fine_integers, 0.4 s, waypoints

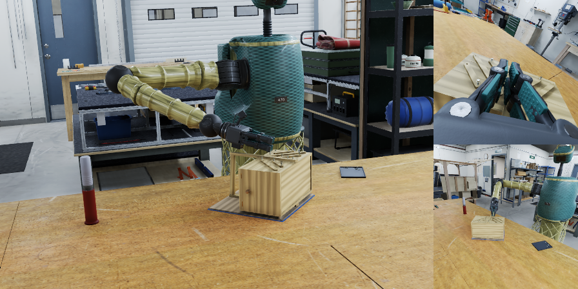R 734 -266 208, 66 71 -23, 74 -67 5, 6. Base. Camera 2424 -895 626, -94 25 -22, 26 96 -5
73371,-26612,20779,-19487,-9060,-15780,610,0,0,0

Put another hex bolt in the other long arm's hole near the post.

73331,-26645,20488,-19488,-9058,-15783,43,5,-1,0
